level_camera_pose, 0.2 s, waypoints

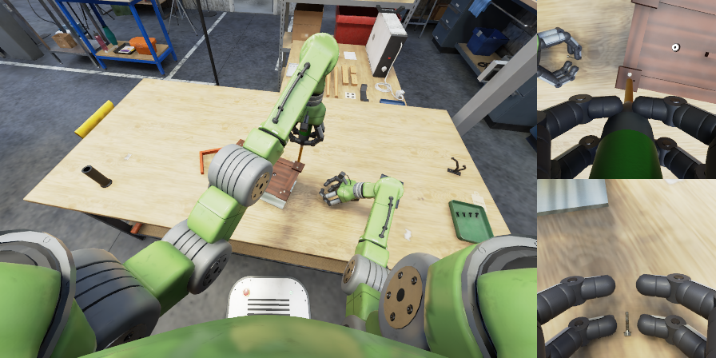R 241 710 402, -57 71 41, 58 0 82, 15, tips 18 -16 131, 18 15 131, -18 16 130, -18 -16 130. L 115 452 445, 3 100 -1, -96 3 29, 6, tips 19 11 129, 18 -11 130, -18 -7 129, -18 10 129. Base. Camera 726, 0 84 54, 100 0 0
R560678350443571541558500582015t500500500i500500500m500500500r500500500 L529613361503600499404503529006t500500500i500500500m500500500r500500500 B500500500

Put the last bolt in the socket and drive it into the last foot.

R560676351444573540558500582015t500500501m500499500 L529613361503600499404503529000t499490494i499523479m499517488r500476478
